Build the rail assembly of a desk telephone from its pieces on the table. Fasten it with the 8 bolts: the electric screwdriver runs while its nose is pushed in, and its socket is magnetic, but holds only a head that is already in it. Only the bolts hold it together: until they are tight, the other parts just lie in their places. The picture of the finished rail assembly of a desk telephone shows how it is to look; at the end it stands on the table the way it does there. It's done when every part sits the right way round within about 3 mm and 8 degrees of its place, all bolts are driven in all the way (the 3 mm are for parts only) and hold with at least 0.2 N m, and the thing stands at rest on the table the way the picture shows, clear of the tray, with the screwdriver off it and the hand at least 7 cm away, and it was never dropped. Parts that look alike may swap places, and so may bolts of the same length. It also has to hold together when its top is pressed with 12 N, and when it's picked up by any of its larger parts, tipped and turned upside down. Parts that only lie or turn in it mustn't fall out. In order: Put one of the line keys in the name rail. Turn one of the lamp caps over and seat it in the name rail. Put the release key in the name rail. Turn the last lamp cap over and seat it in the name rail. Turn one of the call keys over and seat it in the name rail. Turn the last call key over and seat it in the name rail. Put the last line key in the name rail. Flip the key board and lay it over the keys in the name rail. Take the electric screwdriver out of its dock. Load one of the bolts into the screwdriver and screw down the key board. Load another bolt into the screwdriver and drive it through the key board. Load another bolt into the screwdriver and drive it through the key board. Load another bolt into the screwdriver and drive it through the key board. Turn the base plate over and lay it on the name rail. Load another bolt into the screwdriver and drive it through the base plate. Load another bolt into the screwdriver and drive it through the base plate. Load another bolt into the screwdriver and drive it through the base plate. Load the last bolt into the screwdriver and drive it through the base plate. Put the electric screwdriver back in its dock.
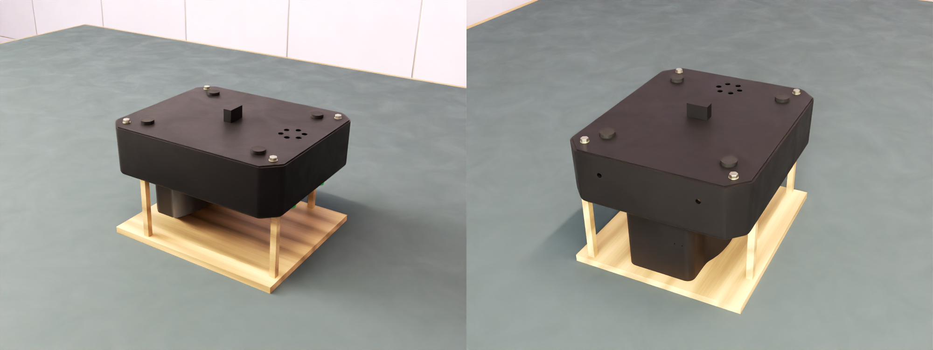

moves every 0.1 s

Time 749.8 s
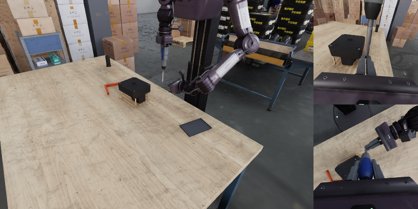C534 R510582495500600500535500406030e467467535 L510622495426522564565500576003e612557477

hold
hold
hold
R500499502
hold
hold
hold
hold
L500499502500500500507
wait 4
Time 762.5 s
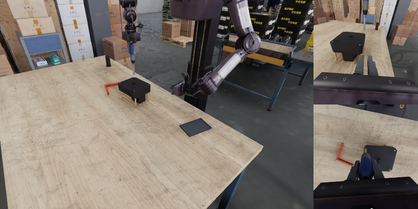C534 R461587532501600500581500442030e439478589 L514624491427524564566502575009e613556475

L497506499485504499500
L495509498479506499497
L494511497473509499500
L494512497468512498500
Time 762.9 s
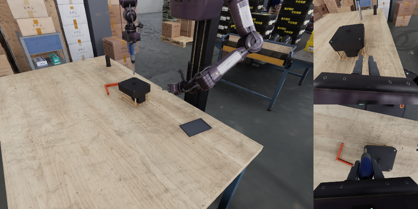C534 R461587532501600500581500442030e439478589 L511628490433544560573523564012e614555474

L493513495467514497500
L492514495468516496500
L493514494469518494500
L494512494471520493500
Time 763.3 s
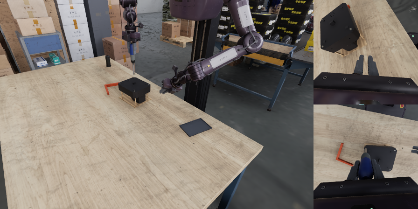C534 R461587532501600500581500442030e439478589 L508634487450574545587542527011e610554468

L495511494474520493500
L495511495476521492500
L496511495477523490500
L495510494478524489500
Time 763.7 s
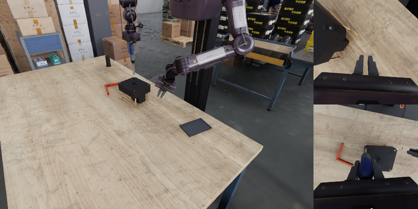C534 R461587532501600500581500442030e439478589 L505639485473593526593532481011e597556464

L495510493479524487500
L496510493482523487500
L497510495486518489500
L499511497491512492500
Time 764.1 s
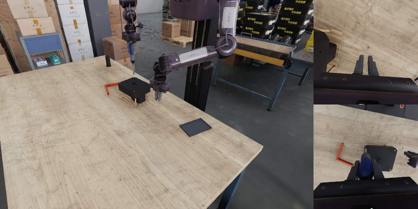C534 R461588532501600500581500442030e439478589 L502644482496600504584506446011e579557463

L501511499495507496500
L502509500498503499500
L502506500
L501504500
